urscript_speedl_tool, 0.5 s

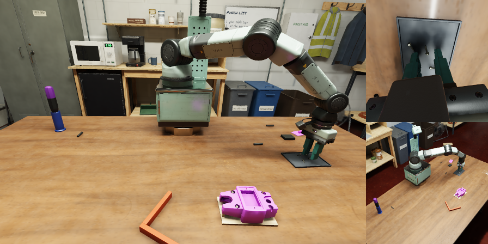R 522 398 609, 0 100 0, 33 0 -95, 26. Camera 1187, 1 41 91, 100 -3 0

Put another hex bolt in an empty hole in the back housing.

speedl(in_tool([-0.017, 0.000, 0.009, 0.00, 0.00, 0.00]), a=5)
rq_move(225)
